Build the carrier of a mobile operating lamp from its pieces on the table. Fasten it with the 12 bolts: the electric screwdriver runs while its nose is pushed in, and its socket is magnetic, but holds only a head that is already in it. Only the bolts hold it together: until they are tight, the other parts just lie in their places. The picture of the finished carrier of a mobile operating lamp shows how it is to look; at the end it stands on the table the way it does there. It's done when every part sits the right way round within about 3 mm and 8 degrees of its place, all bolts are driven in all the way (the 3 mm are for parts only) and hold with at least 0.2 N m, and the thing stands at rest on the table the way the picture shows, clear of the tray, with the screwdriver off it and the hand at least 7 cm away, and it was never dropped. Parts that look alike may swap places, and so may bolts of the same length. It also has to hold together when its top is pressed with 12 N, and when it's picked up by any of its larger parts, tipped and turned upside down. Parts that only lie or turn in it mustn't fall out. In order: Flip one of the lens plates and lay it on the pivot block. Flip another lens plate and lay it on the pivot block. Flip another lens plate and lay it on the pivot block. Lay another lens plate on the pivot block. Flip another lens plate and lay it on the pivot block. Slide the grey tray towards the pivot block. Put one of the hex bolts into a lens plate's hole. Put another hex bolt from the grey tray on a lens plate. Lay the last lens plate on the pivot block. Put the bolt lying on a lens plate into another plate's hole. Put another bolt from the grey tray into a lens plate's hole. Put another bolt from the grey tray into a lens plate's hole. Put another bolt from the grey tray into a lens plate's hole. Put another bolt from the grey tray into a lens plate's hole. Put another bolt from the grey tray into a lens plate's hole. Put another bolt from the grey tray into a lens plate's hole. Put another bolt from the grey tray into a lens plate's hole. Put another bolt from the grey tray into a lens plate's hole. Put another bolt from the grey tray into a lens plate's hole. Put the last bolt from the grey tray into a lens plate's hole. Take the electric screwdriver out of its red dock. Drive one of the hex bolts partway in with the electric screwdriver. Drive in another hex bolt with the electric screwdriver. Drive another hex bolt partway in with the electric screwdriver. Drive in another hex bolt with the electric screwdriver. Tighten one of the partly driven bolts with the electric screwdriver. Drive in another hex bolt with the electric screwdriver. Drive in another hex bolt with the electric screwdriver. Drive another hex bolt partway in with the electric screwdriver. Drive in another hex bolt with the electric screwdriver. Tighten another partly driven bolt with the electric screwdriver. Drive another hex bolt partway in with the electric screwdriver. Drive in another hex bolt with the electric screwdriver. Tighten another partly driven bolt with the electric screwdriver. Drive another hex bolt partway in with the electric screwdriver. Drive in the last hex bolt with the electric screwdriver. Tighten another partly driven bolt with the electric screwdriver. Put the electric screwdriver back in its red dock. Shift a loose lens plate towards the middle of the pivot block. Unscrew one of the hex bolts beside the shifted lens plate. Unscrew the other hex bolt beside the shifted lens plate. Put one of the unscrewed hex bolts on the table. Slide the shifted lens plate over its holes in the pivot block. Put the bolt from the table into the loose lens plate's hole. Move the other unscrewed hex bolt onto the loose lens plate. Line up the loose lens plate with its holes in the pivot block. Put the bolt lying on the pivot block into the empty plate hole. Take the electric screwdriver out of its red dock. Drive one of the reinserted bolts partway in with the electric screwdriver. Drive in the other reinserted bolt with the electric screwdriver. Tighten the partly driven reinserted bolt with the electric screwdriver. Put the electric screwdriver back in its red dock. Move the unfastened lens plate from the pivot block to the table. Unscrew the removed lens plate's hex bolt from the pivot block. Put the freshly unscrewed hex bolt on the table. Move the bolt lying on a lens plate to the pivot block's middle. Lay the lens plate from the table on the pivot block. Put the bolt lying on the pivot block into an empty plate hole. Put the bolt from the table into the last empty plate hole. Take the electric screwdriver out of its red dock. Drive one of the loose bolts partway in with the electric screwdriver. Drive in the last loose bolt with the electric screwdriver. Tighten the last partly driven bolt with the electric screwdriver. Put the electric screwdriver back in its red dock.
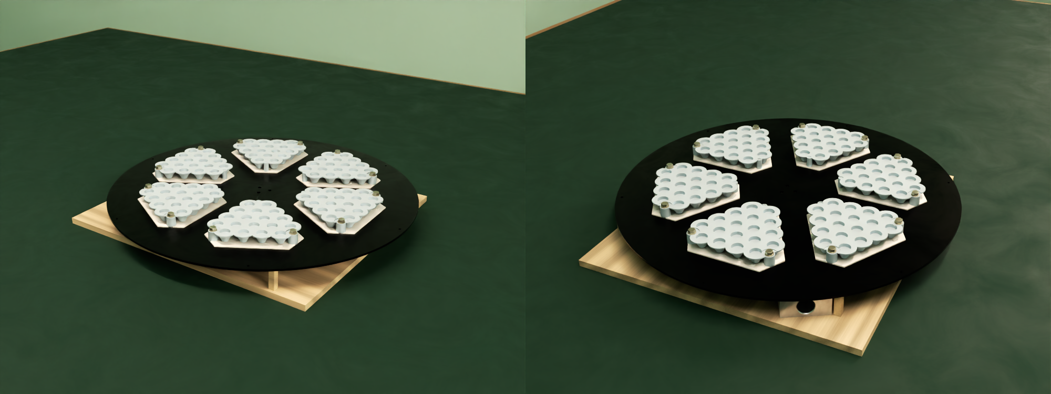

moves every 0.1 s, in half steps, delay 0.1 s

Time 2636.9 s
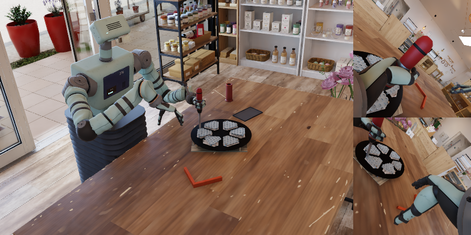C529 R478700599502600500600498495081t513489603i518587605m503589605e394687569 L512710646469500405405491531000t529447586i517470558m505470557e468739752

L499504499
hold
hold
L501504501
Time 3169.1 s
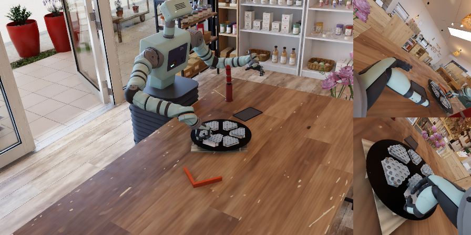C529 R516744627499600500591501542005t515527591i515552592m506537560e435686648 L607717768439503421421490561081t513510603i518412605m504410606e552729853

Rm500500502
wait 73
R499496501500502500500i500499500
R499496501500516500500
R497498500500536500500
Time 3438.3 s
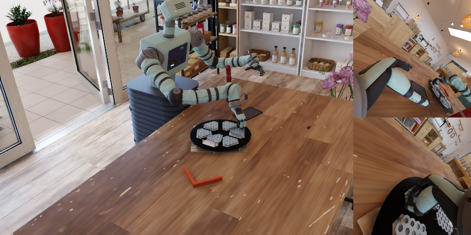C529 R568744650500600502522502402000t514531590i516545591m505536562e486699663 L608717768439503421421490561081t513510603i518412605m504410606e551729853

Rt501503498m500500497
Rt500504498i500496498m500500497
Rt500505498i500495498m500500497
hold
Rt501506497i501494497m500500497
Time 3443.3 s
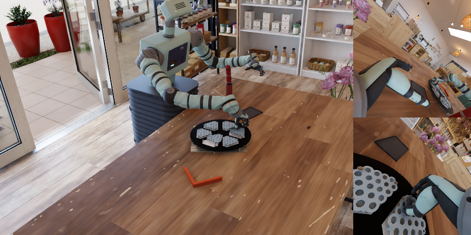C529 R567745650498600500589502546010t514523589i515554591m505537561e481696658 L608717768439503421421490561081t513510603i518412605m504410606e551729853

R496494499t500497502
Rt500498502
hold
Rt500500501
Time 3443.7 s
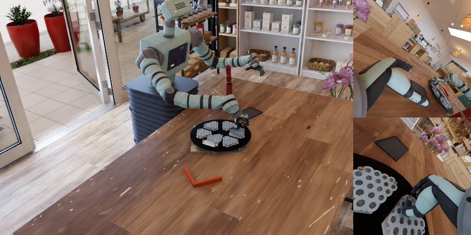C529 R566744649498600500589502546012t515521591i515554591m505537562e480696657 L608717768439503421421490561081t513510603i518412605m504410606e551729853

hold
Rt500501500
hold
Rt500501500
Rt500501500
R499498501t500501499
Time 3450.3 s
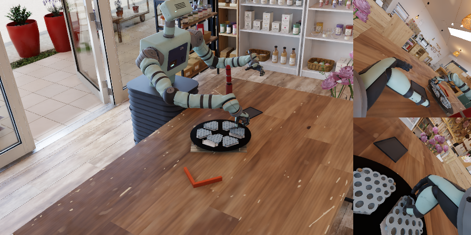C529 R567742649498600500589502546008t515524590i515554591m505537562e480695657 L608717768439503421421490561081t513510603i518412605m504410606e551729853

R499470501499504499500
R497474500501510499500
R494480497501520499500
R493488496500526497500e479492487
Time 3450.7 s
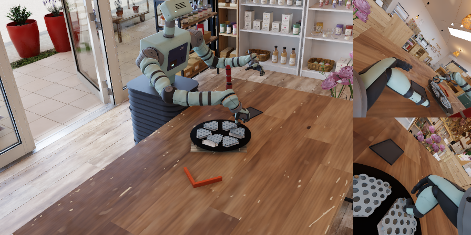C529 R567737649499600500592501538008t515524590i515554591m505537562e478693655 L608717768439503421421490561081t513510603i518412605m504410606e551729853

R493494496500532494500
R493496496500534494500
R492496494500534494500
R492496494501534496500
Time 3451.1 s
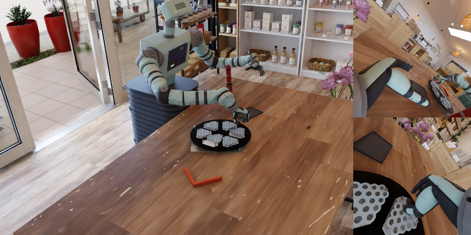C529 R566736648502600499599498514008t515524590i515554591m505537562e471692652 L608717768439503421421490561081t513510603i518412605m504410606e551729853

R492494494501536496500
R493494496499536496500
R493494496499534496500
R493494496500534494500
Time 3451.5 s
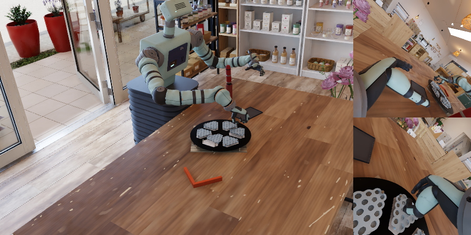C529 R565736647505600498599495487008t515524590i515554591m505537562e467691651 L608717768439503421421490561081t513510603i518412605m504410606e551729853

R490496496501536496500
R490496496500536497500
R492496494499534496500
R493496496500534494500
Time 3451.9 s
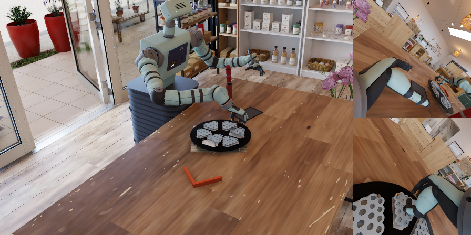C529 R564736646508600497592491461008t515524590i515554591m505537562e466692651 L608717768439503421421490561081t513510603i518412605m504410606e551729853

R493496496501536496500
R493496496500536497500
R493494496499534496500
R494494494499534496500
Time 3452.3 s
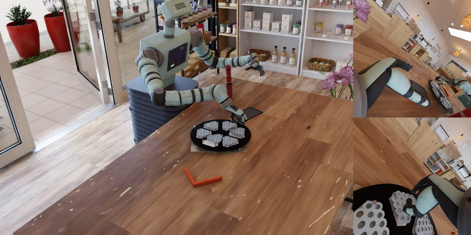C529 R563735645510599495577489437008t515524590i515554591m505537562e466694651 L608717768439503421421490561081t513510603i518412605m504410606e551729853

R494496494499536496500
R493496496499536496500e518506507
R492496497500534497500
R492496497500534497500
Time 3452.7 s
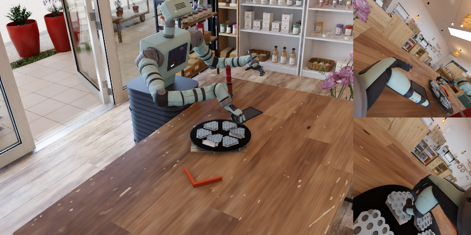C529 R563735643511599492557487419008t515524590i515554591m505537562e469696653 L608717768439503421421490561081t513510603i518412605m504410606e551729853

R493496496499532496500
R494496494500528497500
R494498497500520497500
R497498500499510499500
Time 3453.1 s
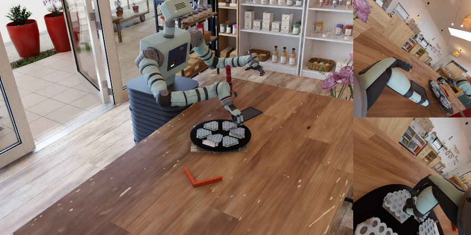C529 R562735642512599489539486409008t515524590i515554591m505537562e472698655 L608717768439503421421490561081t513510603i518412605m504410606e551729853

R497496500500504500500
hold
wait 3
Rt500500502i500502503m500500502
Rt500493508i499509509m499501510
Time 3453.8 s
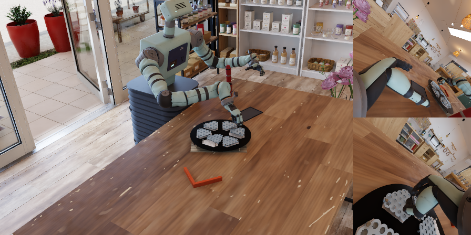C529 R562735642512599489537486408008t515524591i515554592m505537562e473698655 L608717768439503421421490561081t513510603i518412605m504410606e551729853

Rt500481514i500522514m498514531
Rt501470512i501530510m498539540
Rt500473505i503525503m499550531
Rt498483500i504513499m500535514
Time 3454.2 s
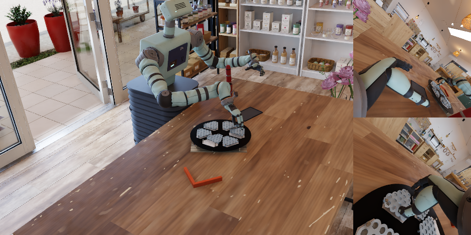C529 R562735642512599489537486408066t515498605i515585605m503568604e473698655 L608717768439503421421490561081t513510603i518412605m504410606e551729853

Rt498492498i503504499m500520501
Rt498496499m500509499
hold
hold
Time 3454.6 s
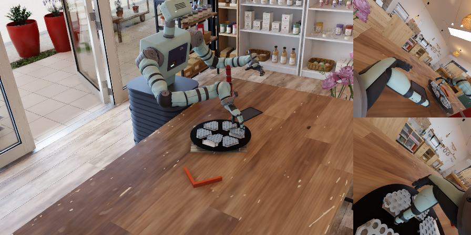C529 R562735642512599489537486408081t513489603i518589604m503589605e473698655 L608717768439503421421490561081t513510603i518412605m504410606e551729853

Rm500501500
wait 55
Rt500502500i500499500m500498500
R499500501499500501500t500504501i500498501m500498501
R500502500499500504500t500502500m500498500
R503506500499500507500
R504508501497502508500t500499500
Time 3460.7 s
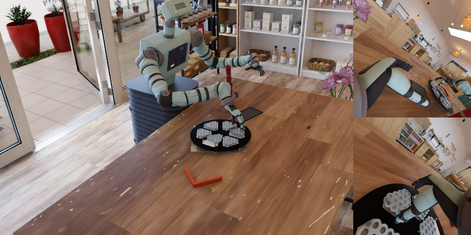C529 R562736642510599489537486408081t513492604i518587605m503587605e475698656 L608717768439503421421490561081t513510603i518412605m504410606e551729853

R504510501497502508500
R504510501498502510500
R501508501498502510500
R500504503i500501500
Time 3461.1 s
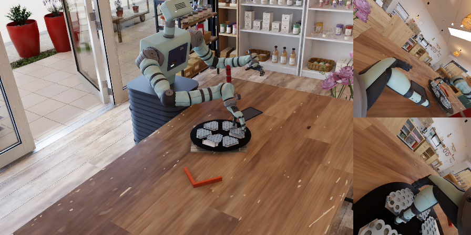C529 R564739642502599487537487408081t513491604i518587605m503587605e479699658 L608717768439503421421490561081t513510603i518412605m504410606e551729853

R499500501499500501500
R497498500499500501500
hold
hold
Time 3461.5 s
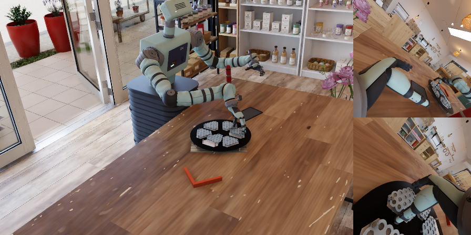C529 R564739642500599486537487408081t513491604i518587605m503587605e480699658 L608717768439503421421490561081t513510603i518412605m504410606e551729853

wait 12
R497498500
R497500497
R497502497
R497502500
R497504500
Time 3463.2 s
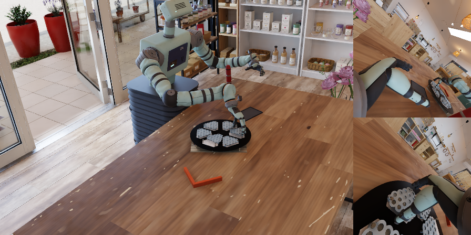C529 R564740642500599486537487408081t513491604i518587605m503587605e479699658 L608717768439503421421490561081t513510603i518412605m504410606e551729853

R497504500
R497504500
R497504500
R497504500
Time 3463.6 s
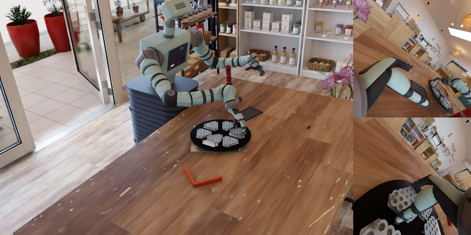C529 R564742642500599486537487408081t513491604i518587605m503587605e479700659 L608717768439503421421490561081t513510603i518412605m504410606e551729853

R496502499
hold
hold
hold
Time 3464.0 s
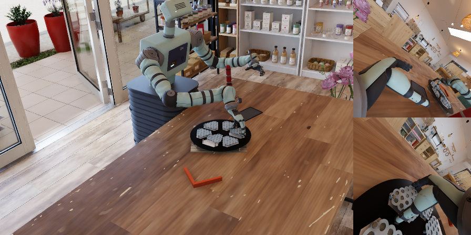C529 R563743642500599486537487408081t513491604i518587605m503587605e479700659 L608717768439503421421490561081t513510603i518412605m504410606e551729853

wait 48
R497498500501502501500
R497498500504502501500
R500498500504500501500
R500498500504500501500
hold
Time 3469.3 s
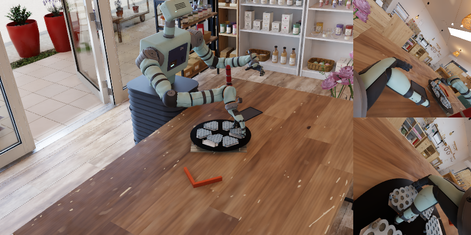C529 R564743641498599489536490407081t513491604i518587605m503587605e480700659 L608717768439503421421490561081t513510603i518412605m504410606e551729853

hold
Rt500505500i500498500m500497500
Rt500510500i500493500m500491500
Rt500514500i500490500m500487500
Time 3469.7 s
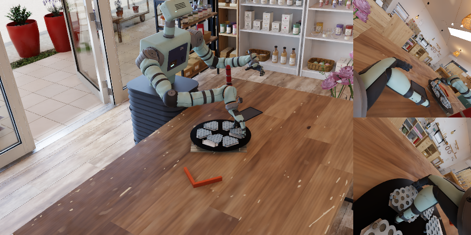C529 R564743642498599489536491407075t513496604i518584606m503584605e480700659 L608717768439503421421490561081t513510603i518412605m504410606e551729853

Rt500513500i500492499m500487500
Rt500504501i500502500m500500501
R499496499t500507501i499500501m501501500
Rt500511501i499497501m501500500
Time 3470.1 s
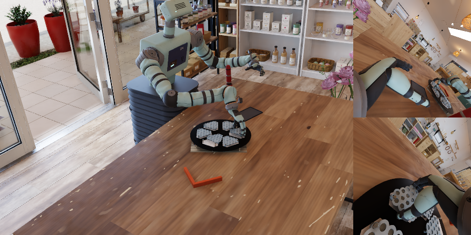C529 R564743641498599489536491407071t513498604i518582606m503580606e480700659 L608717768439503421421490561081t513510603i518412605m504410606e551729853

Ri500496501m501498500
Rm500496500
hold
hold
Rm501498500
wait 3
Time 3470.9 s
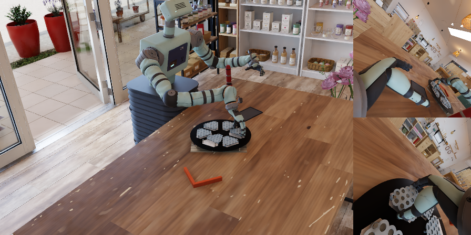C529 R564743642498599489536491407069t513498604i518581606m503579605e480700659 L608717768439503421421490561081t513510603i518412605m504410606e551729853

hold
Rt500510501i499496500m500497500
hold
Ri500495500m500497500
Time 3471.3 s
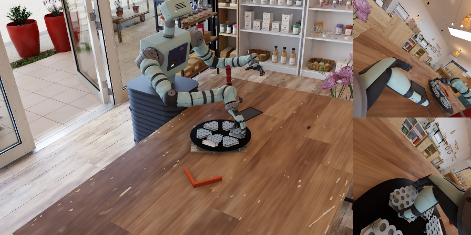C529 R564743641498599489536491407065t513501605i518580606m503578605e480700659 L608717768439503421421490561081t513510603i518412605m504410606e551729853

Rt500509500
Ri500497501
hold
hold
Rm501498500
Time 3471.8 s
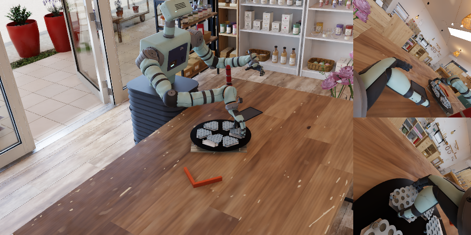C529 R564743641498599489536491407064t513502604i518580606m503577605e480700659 L608717768439503421421490561081t513510603i518412605m504410606e551729853

hold
hold
hold
hold
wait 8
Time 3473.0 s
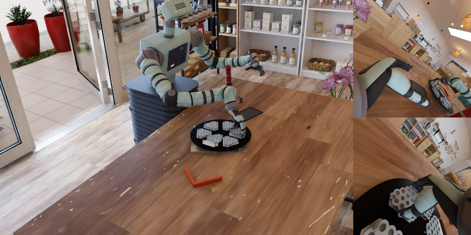C529 R564743641498599489536491407064t513502604i518580606m503577605e480700659 L608717768439503421421490561081t513510603i518412605m504410606e551729853

hold
hold
hold
Rm500498500
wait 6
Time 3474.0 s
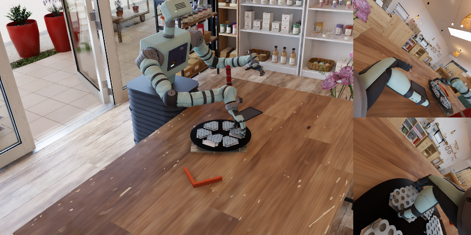C529 R564743641498599489536491407064t513502604i518580606m503577605e480700659 L608717768439503421421490561081t513510603i518412605m504410606e551729853

hold
hold
hold
hold
hold
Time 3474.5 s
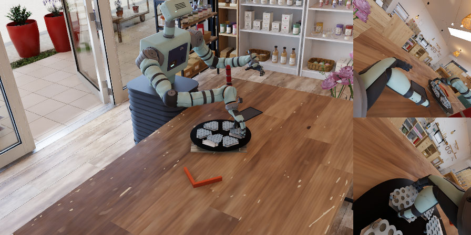C529 R564743641498599489536491407064t513502604i518580606m503577605e480700659 L608717768439503421421490561081t513510603i518412605m504410606e551729853

hold
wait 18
R499496501
hold
R499496501499498501500
